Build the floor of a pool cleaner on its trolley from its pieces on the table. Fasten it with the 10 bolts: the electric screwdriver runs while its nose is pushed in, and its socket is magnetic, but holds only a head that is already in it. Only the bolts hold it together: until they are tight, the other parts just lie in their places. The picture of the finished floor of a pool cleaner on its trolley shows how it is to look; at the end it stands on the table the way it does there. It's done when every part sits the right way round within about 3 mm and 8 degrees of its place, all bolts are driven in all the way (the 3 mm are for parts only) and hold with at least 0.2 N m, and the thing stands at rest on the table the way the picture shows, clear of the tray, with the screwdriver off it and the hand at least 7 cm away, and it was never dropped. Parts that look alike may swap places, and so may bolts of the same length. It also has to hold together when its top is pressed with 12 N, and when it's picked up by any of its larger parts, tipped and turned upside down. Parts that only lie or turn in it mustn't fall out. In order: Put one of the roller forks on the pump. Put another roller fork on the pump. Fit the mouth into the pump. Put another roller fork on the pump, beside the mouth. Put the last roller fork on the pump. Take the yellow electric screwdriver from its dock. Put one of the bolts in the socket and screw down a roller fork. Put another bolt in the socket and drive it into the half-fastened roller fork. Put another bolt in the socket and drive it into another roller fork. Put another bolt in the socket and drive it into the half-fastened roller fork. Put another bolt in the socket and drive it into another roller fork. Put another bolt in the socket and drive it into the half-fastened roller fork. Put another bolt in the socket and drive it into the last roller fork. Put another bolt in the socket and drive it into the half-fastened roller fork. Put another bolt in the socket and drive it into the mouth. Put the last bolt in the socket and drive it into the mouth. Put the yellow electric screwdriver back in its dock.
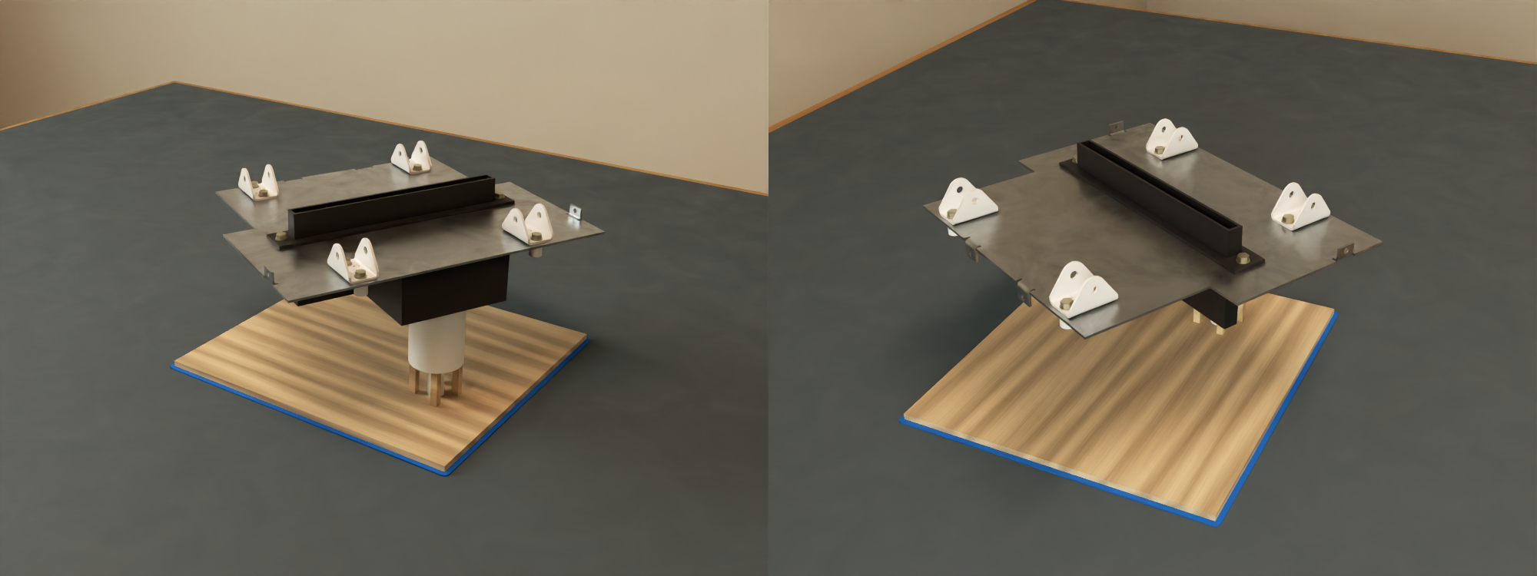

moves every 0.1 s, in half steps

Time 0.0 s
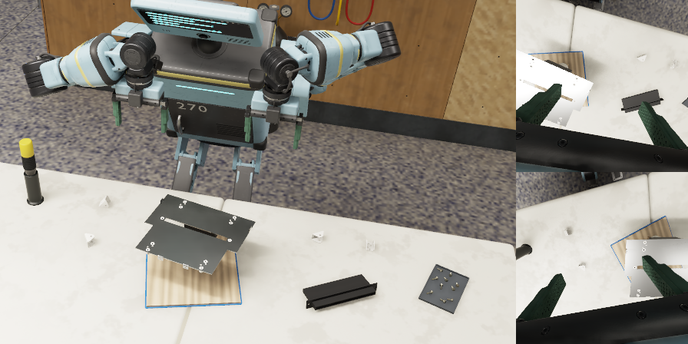C537 R440740610500600500599500484110e375720631 L524735594500600500599500484110e588683636

hold
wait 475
R500492500 L500492500e495484509
R500476502 L500476502e491462518
R500458502498500500500e501458508 L500458502498500500500e490442522
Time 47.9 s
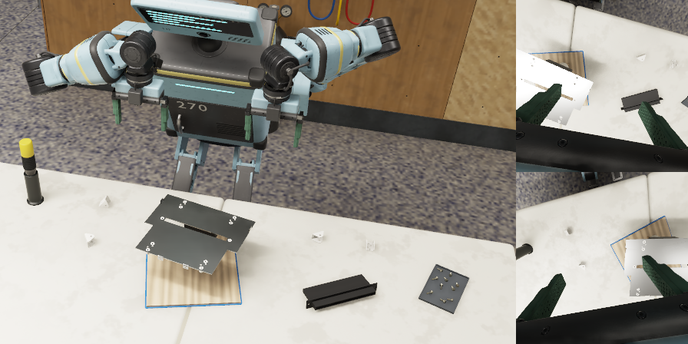C537 R440737610500600500599500484110e375718632 L524733594500600500599500484110e587679638

R500448502e502448510 L500448502e488430523
R500442502e502442510 L500442502e487424521
R500442500500500500500e502440512 L500442500500500500500e489424516
R500446500e502444512 L500446500e492426512
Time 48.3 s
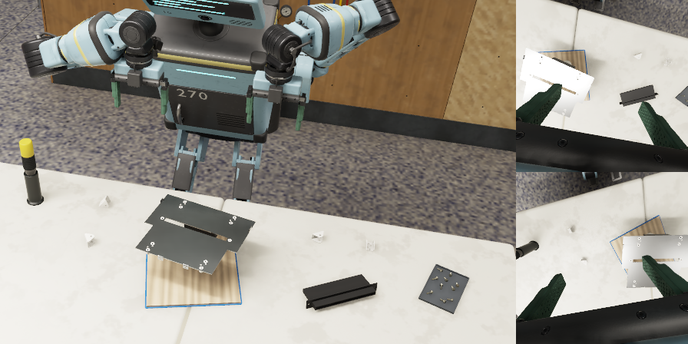C537 R440726610500600499599500484110e376705634 L524722594500600499599500484110e584665643

R500458500e504454509 L500456500e495436505
R500474498 L500474498e497452496
R499494496502500500500e502492502 L499494496502500500500
R499504496 L499504496
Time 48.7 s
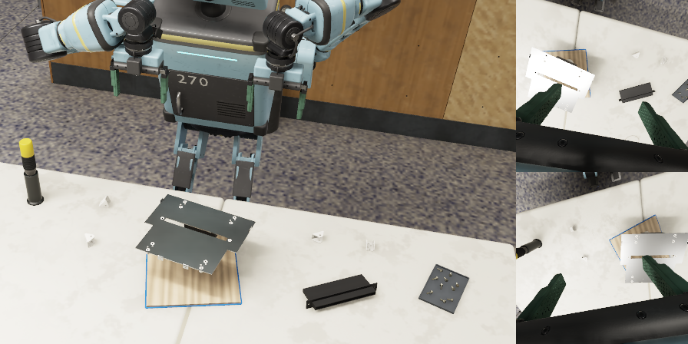C537 R440718610500600499599500484110e376698636 L524714594500600500599500484110e583655644

hold
hold
hold
hold
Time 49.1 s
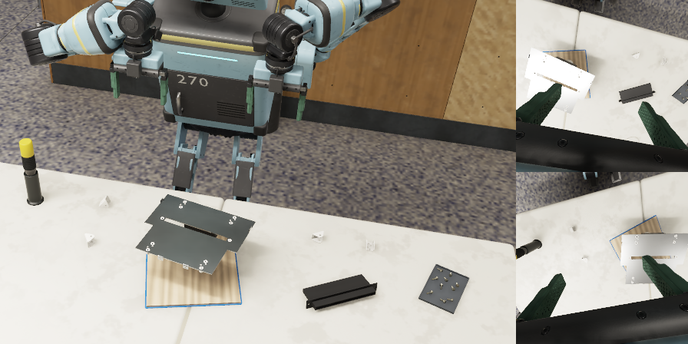C537 R440719610500600500599500484110e376699636 L524714593500600500599500484110e582655643

hold
hold
hold
hold
hold
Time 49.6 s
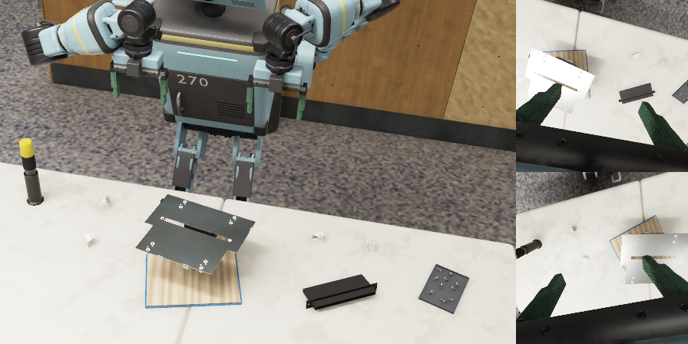C537 R440719610500600500599500484110e376699636 L524714594500600500599500484110e582655643

L500500500
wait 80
L502500498
L505500493496500501500
L508500488492500501500e505492507
L513500483490498500500
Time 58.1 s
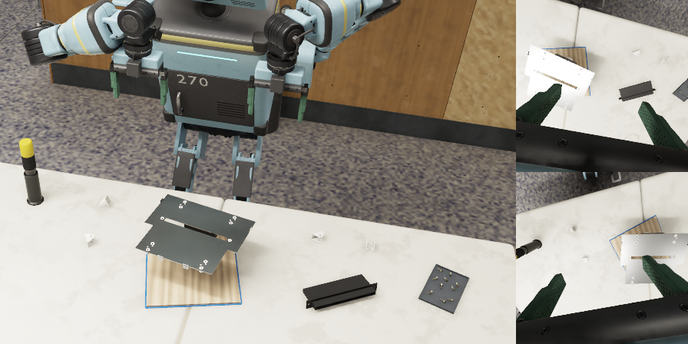C537 R440719610500600500599500484110e376699636 L524714592499600497599500484110e583655644

L518500476486498500500
L523502469482500501500e513500516
L528496464478500500500
L534492461476500500500e517496525
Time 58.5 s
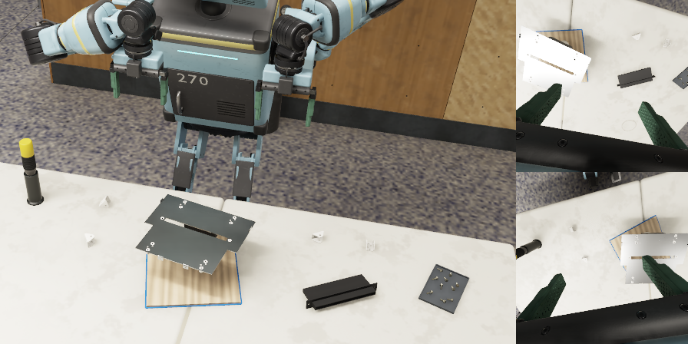C537 R440719610500600500599500484110e376699636 L529714586499599484599498485110e586654647

L537490457472502501500
L540488452467502500500e522498531
L546486451465504500500e520498535
L548482453463506498500
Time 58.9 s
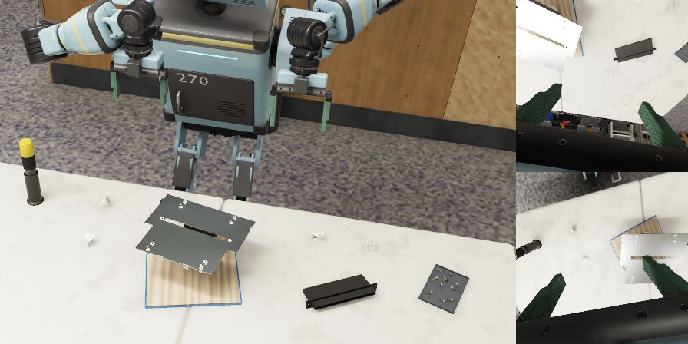C537 R440719610500600500599500484110e376699636 L538712576498593462599495484110e591654654

L551478454463508498500e529504537
L551474456461510497500e526504542
L549470459459514495500e530508543
L545470466459518495500e532514543
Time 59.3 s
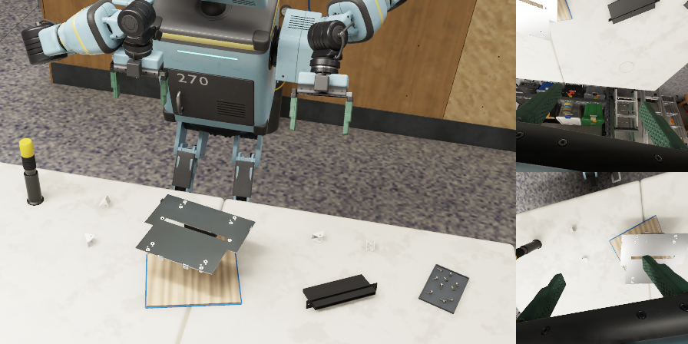C537 R440719610500600500599500484110e376699636 L548707567497580440597489480110e597656662

L542466472459520495500e535516547
L537468479458524493500e534520545
L530466486455528490500e535524547
L522468496455532488500e537530546
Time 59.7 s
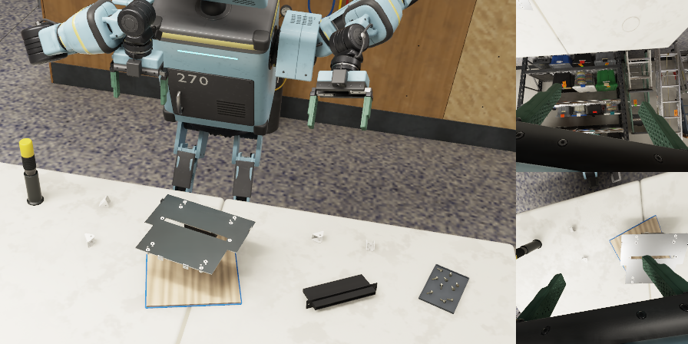C537 R440719610500600500599500484110e376699636 L557699561486554417591474467110e605660672

L513470506456536483500e538536544
L507468515456540479500e538540542
L500472522453542474500e537546538
L495474527450542468500
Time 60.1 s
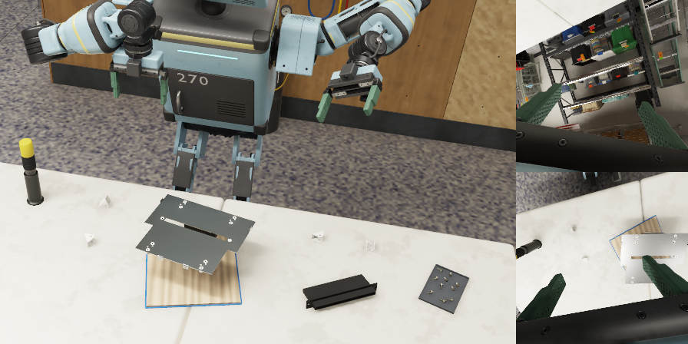C537 R440719610500600500599500484110e376699636 L559692564466528410573447456110e613669682

L491478532449542464500
L486482537446540459500
L483490540443540453500
L479498544440540450500
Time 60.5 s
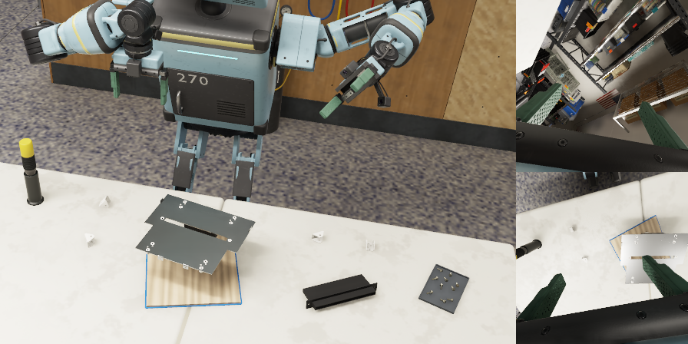C537 R440719610500600500599500484110e376699636 L556689572443507418537413467110e620681687

L476508547440538448500e524560508
L468520550438538448500
L464532551438540448500
L461540554436542446500e516554487
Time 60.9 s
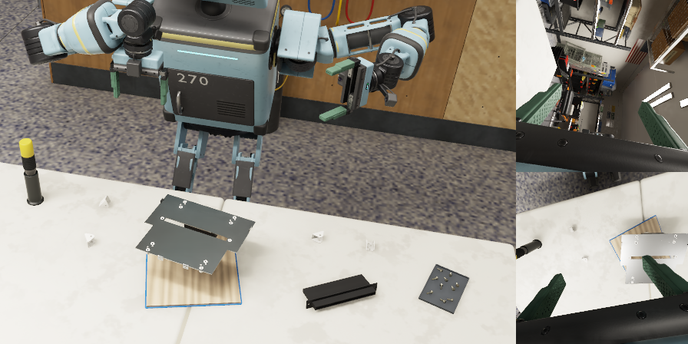C537 R440719610500600500599500484110e376699636 L551692581425499434500400502110e625694688

L459550554436542446500e513556481
L459560554436542448500e510552478
L461570554438544450500e508546474
L465574553438546450500e505542471
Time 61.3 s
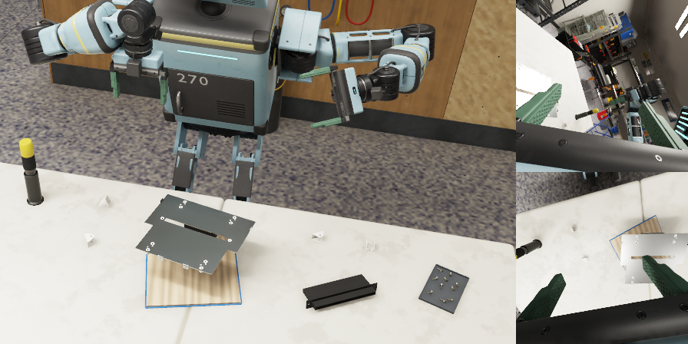C537 R440719610500600500599500484110e376698636 L541705595407508464470425559110e627705683

L470584550440548450500
L476584545441550452500e502532463
L483586540443552453500
L492586534445552453500e497526460
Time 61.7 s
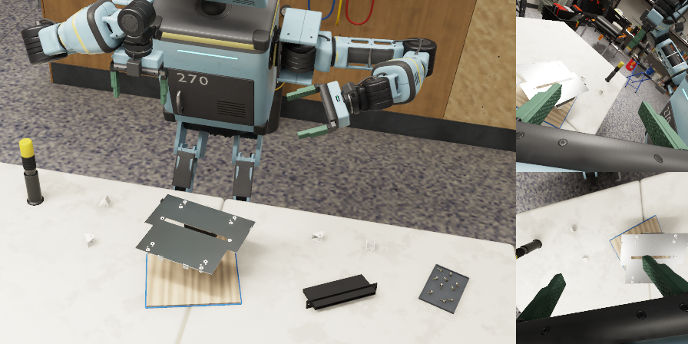C537 R440719610500600500599500484110e376698636 L535723605406533490480471594110e627712676

L503588528451550454500
L510580521453550455500
L519572513456550457500
L524570508460550458500
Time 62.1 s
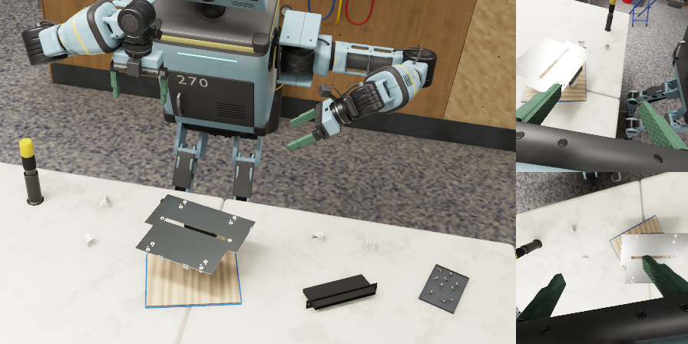C537 R440719610500600500599500484110e377699635 L537739609419558505510505599110e626715668

L531564501464548458500e492502465
L536556496468546459500
L539546491471544461500e490492469
Re501510496 L541542489475540462500
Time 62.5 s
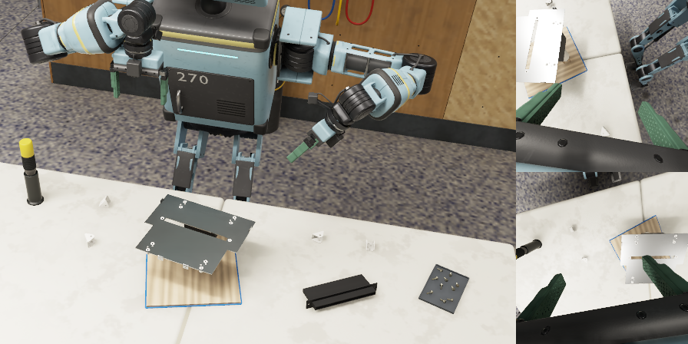C537 R440719610500600500599500484110e376698636 L544753609444582511548521585110e624716661

L542530484477536463500e491488475
Re501512496 L540528485482534465500
L543514478480534465500e493474481
Re501514494 L538526485488528470500
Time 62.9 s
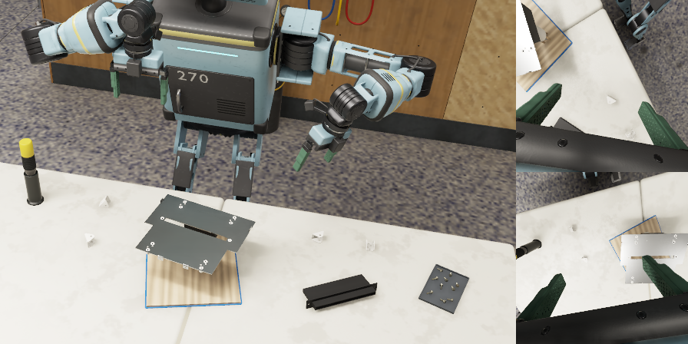C537 R440720610500600501599500484110e376699636 L554760606474596508577516562110e623715655

L535504480487522474500e496480487
Re501514494 L532512488491520475500
L527492483490518479500e496478491
Re501514494 L523508492497514482500
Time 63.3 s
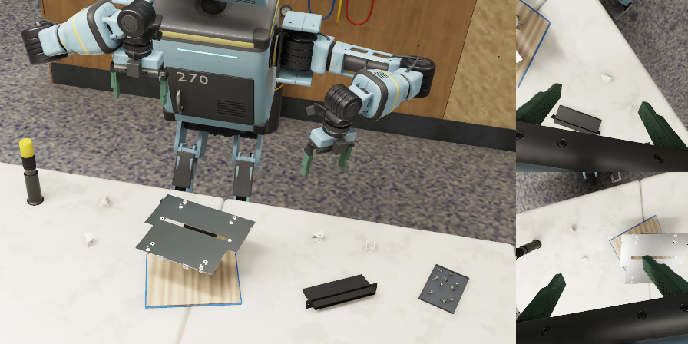C537 R440719610500600500599500484110e376699636 L560761602490599503587507549110e621713653

L516492487494510487500e497480494
Re501514496 L512508498498506490500
L505492493495504495500e500484500
L504510501
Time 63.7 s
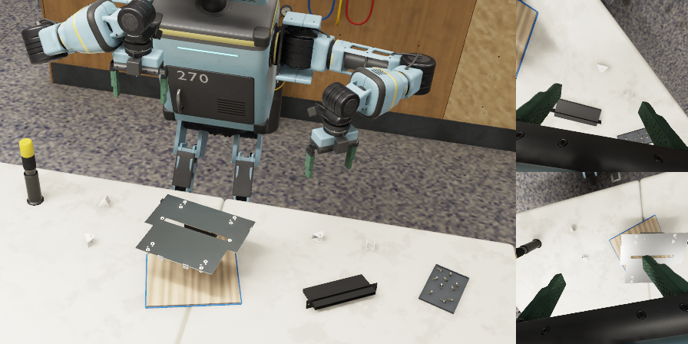C537 R440719610500600500599500484110e376699636 L563760601500600500590500543110e621711652

hold
hold
hold
hold
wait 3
